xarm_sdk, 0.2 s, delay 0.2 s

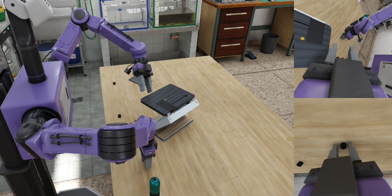R 431 -145 21, 0 1 -100, 14 -99 -1, 34. L 484 83 260, 1 -79 -61, -78 -39 50, 38. Base. Camera 292 -844 827, 17 82 -55, 98 -22 -1
right.set_servo_cartesian([431.5, -144.9, 20.7, -179.7, -0.1, 7.9])
right.set_gripper_position(307)
left.set_servo_cartesian([483.8, 83.0, 260.2, 140.9, -38.1, -36.9])
left.set_gripper_position(344)
base.move(0.0, 0.0, 0.0)

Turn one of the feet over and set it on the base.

right.set_servo_cartesian([431.3, -145.0, 20.7, -179.7, -0.1, 7.9])
left.set_servo_cartesian([419.7, 115.2, 295.1, 96.9, -45.6, -4.9])
left.set_gripper_position(289)
